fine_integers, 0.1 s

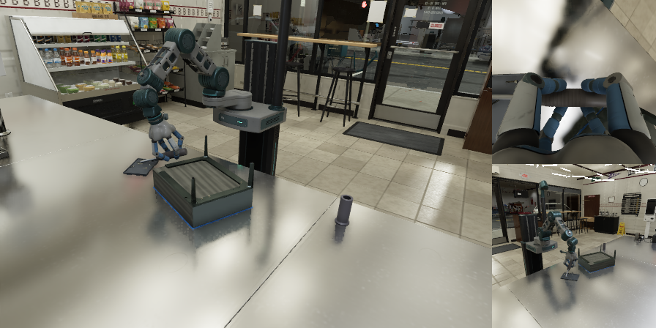R 553 18 817, -30 18 -94, 25 96 11, 42, tips 0 -31 156, 31 0 155, 0 30 155, -30 0 155. Base. Camera 1423 970 1358, -76 -50 -41, -57 82 5
55260,1816,81727,-3357,-27852,-2135,4201,0,-3114,15563,3063,0,15535,0,2988,15521,-2961,0,15526,0,0,0

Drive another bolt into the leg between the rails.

55261,1812,81815,-3342,-27832,-2172,2739,0,-1136,14731,-143,100,13828,300,-412,13621,315,0,13649,2,0,-3
